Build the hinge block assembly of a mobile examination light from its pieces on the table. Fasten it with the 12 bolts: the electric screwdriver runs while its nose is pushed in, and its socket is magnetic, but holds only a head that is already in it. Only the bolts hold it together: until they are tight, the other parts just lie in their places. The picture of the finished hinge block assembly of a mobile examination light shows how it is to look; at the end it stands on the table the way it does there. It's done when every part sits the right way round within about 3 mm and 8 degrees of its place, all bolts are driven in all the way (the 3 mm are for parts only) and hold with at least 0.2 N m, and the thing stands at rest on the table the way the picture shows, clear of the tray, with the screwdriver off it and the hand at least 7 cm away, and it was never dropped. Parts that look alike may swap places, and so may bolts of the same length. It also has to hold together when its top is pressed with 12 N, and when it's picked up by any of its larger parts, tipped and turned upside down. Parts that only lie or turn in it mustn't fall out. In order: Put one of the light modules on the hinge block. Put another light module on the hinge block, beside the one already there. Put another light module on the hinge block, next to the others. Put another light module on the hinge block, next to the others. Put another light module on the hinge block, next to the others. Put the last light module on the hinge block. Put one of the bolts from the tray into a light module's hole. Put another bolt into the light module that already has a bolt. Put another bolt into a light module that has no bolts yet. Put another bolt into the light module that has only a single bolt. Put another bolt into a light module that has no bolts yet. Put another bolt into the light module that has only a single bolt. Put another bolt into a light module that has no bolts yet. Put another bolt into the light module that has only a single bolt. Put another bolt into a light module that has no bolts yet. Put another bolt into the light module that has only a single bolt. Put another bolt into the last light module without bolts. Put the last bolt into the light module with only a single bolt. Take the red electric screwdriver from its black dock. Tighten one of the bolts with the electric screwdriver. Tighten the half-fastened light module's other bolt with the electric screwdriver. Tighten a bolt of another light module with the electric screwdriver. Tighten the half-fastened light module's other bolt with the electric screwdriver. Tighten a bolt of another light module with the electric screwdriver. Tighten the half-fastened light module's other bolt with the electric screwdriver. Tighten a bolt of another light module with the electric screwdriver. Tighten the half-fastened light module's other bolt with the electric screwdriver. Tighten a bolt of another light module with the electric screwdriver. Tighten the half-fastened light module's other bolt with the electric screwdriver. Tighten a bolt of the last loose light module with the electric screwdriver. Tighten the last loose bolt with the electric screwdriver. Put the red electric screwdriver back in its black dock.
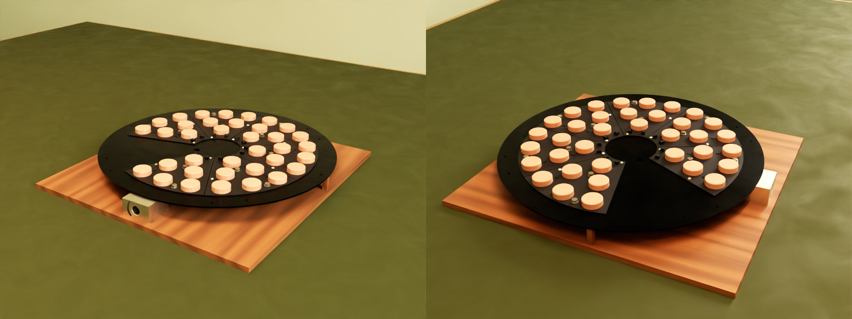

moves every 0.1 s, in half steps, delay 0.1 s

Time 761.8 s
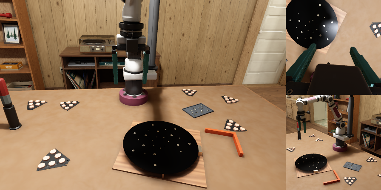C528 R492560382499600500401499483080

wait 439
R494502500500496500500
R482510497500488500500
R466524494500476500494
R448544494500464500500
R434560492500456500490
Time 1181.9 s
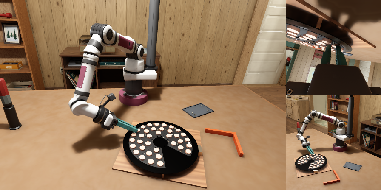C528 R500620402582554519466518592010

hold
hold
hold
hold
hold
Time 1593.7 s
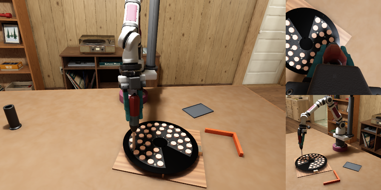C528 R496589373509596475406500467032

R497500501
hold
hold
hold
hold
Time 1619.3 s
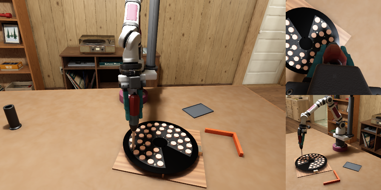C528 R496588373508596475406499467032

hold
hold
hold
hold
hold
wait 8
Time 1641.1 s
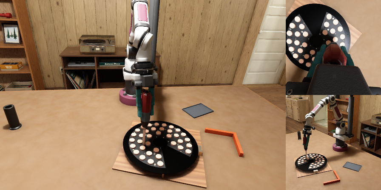C528 R506590380508597475406499466032

R500494500
R501492498
R501490498
hold
hold
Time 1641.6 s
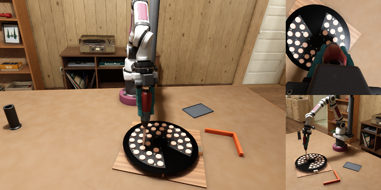C528 R506588380508596475406499466032

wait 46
R500496500
R500490500
R500484500
R491482490
R481486479500502500500
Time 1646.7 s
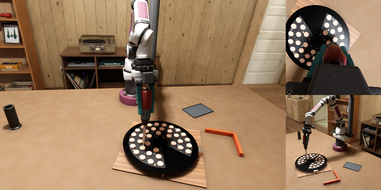C528 R506587380508596475406499466032

R473492471500504500500
R472494469500504500500
R476496475500504500500
R482500482
R489500489497502501500
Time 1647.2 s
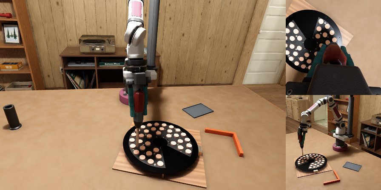C528 R499585373507597476405499469032

hold
hold
hold
R500498500
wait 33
R497500503
R489504506
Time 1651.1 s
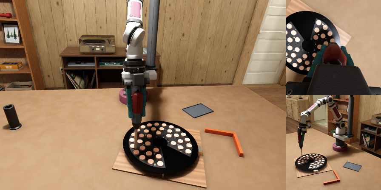C528 R498585372507596475405499470032

R486506507
R491508505
R496508505
R497504503
R497502501
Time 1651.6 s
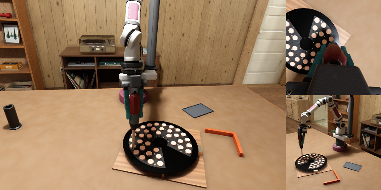C528 R496588373507596475405499470032

hold
R497500501
R496500500
hold
R497502501
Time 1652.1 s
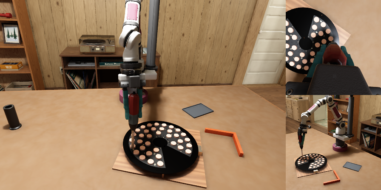C528 R495588374508596475405499469032

hold
hold
hold
hold
hold
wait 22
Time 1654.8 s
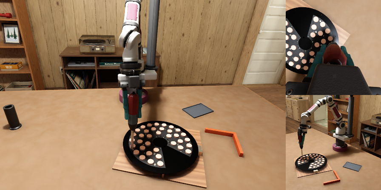C528 R495588374507596474405499470032

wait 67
R500500500
R503500499
R503498497
R505498498
R505498498
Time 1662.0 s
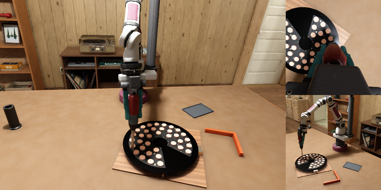C528 R496588374507597475405499470032

R503498497500500500500
R503498497
R501500498
R498502499
R497506501
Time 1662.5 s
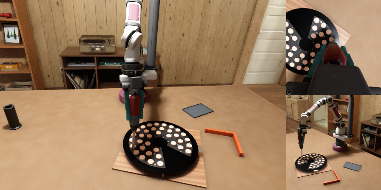C528 R496588373507597475405499470032

R499510502
R499510502
R500508500
hold
hold
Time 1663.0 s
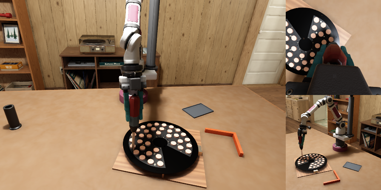C528 R496590373507597475405499470032

hold
hold
R502506501
hold
R500506500
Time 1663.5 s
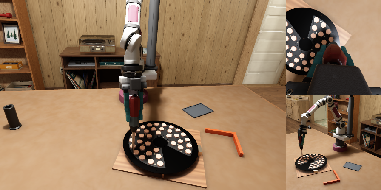C528 R496590373507596475405499470032

hold
hold
R500506500
hold
hold
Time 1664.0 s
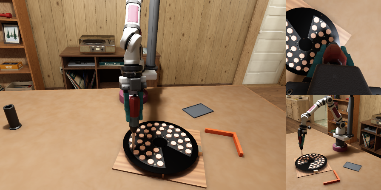C528 R496590373507597475405499470032

R502506501
R501508503
hold
R500506500
hold
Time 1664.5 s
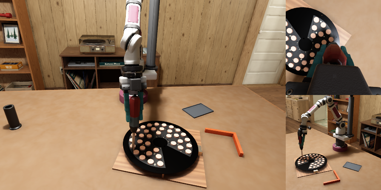C528 R496590373507596474405499470032

hold
hold
hold
R502508501
hold
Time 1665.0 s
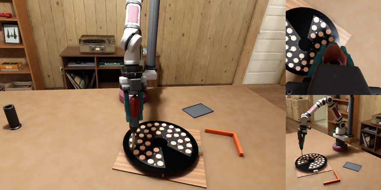C528 R496590373507596475405499470032

R499506502
hold
hold
hold
hold
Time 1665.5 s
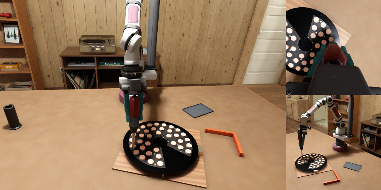C528 R496590373507596474405499470032

hold
hold
hold
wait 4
R500502500502498501500
R499496502502494501500
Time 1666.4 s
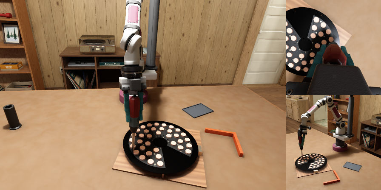C528 R496590373507596474405499469032

R499498502500494500500
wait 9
R500498500
R500496500
R500494500
R500490500
hold
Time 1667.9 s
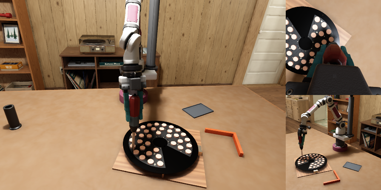C528 R496590373508596475406499467032

hold
hold
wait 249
R500494500
R499480502
R497462501
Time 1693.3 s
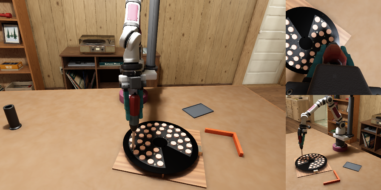C528 R496588373508597475406499467032

R491452501500502500500
R480450502500506500500
R455456505500512500500
R429462510500520500500
R410470513500526500500
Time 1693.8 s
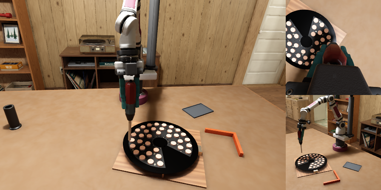C528 R491577374507596475404499471032

R400474517502532501500
R395476519502532501500
R391478522499532502500
R391480524499532502500
R394480526501532503500
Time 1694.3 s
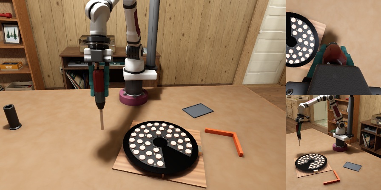C528 R464570379500596474400500498032

R394482526501532503500
R392486527501532503500
R392490527499532502500
R393490527499530502500
R394492526501530503500
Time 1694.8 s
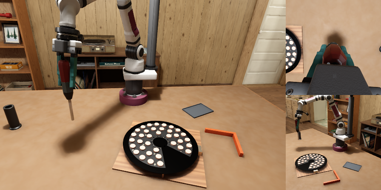C528 R436566386493597475404500527032

R392494525501530503500
R392494527499528502500
R393496527499526502500
R395496528501526503500
R394496532501526503500
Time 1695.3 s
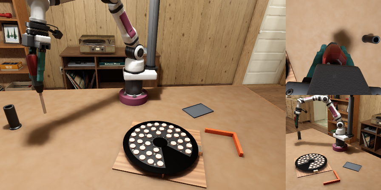C528 R408564393487597478414500550032

R395496535499526502500
R396500537499524502500
R397500540499522502500
R397498544501522503500
R406500544501522503500
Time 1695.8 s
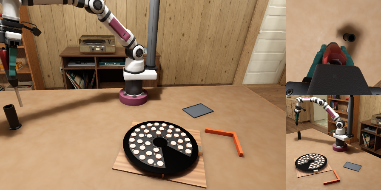C528 R380564403482597482427500569032

R420504536499518502500
R444512525501512503500
R469518513501508503500
R485512505
hold
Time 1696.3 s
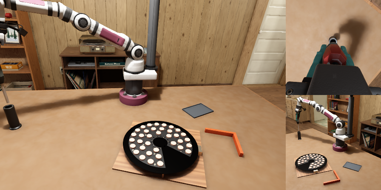C528 R363566411479597485438499578032

hold
hold
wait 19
R500502500
R501518498
R503532499
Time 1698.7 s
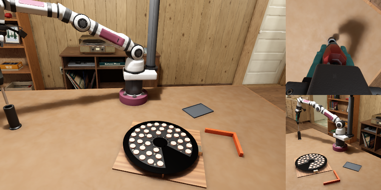C528 R362568411479597485438499578032

R502544501
R502550501
R502558501
R502562501
R502558501
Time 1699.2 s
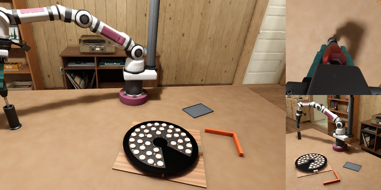C528 R362582411479597485438499578032

R502550501
R500538500
R500526500
R500520500
R500516500
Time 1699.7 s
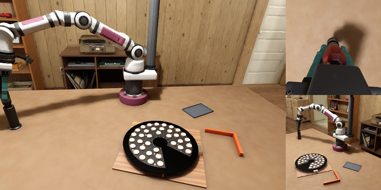C528 R362594411479597485438499578032

hold
hold
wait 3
R501502498498500499534
hold
hold
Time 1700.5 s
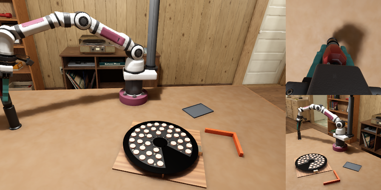C528 R362595411479597485438499578032

hold
hold
hold
R503498503
R514498512
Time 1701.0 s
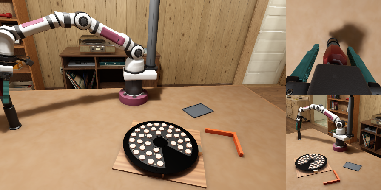C528 R362596411479597485438499578066

R528496522
R539492531
R546490536
R548492537
R543494533
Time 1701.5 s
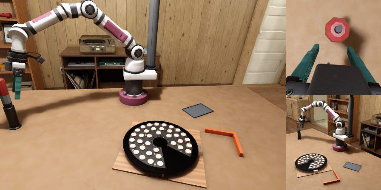C528 R371594418478596484438499578066

R532496526
R523498518
R511498509
hold
hold
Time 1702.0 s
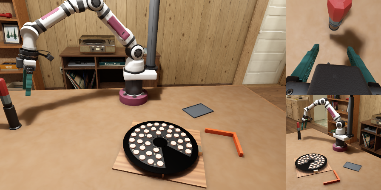C528 R378593423479596484438499578066

hold
hold
hold
hold
hold
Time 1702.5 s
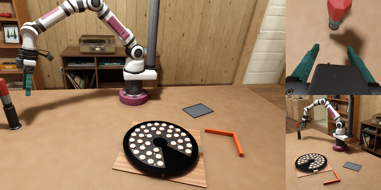C528 R378593423479597485438499578066

hold
hold
hold
hold
hold
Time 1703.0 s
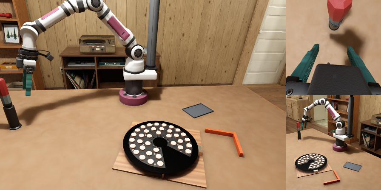C528 R378593423479597485438499578066

done
